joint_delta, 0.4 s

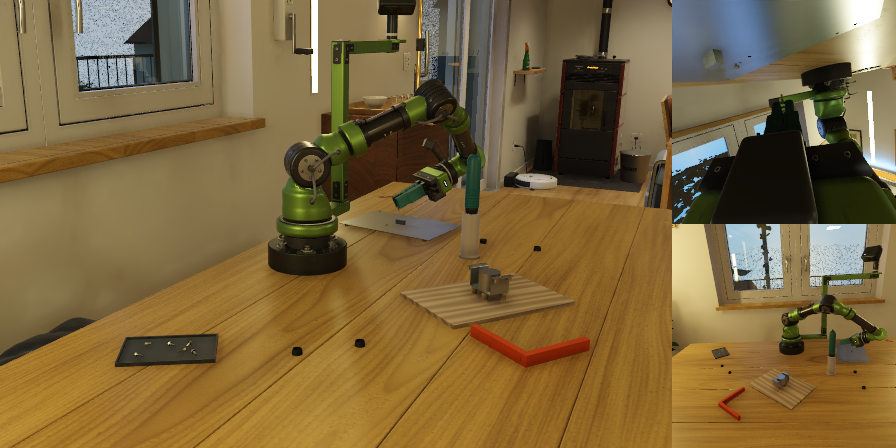R joints -40 63 41 80 -56 137 -15, 88 312 844, -60 -68 -42, 75 -67 1, 6. Camera 716 -1305 1244, -43 87 -26, 90 45 1

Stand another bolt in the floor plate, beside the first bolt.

R451573486425506490513494
